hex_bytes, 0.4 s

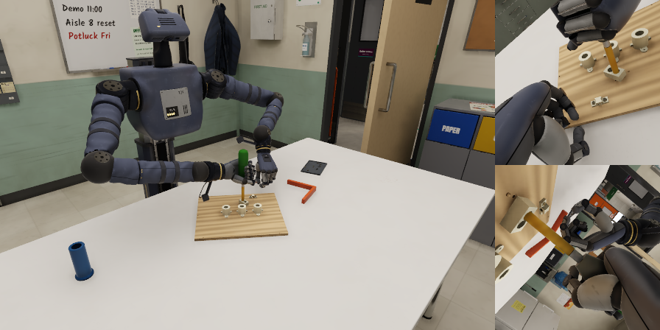R 41 490 982, 96 11 -27, 26 12 96, 0, tips 37 65 102, 19 35 73, 6 33 72, -9 29 69, -21 28 68. L 49 584 1098, -16 99 -6, -33 0 94, 4, tips 18 -33 106, 18 -61 108, 6 -44 74, -10 -40 66, -21 -39 59. Camera 624, 0 41 91, 100 0 0

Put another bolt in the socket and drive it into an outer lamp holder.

800800800800800800FFF800800800800800800800800800800800800800800800800801800800800800F6E800800800800800800800800800800800800800800800
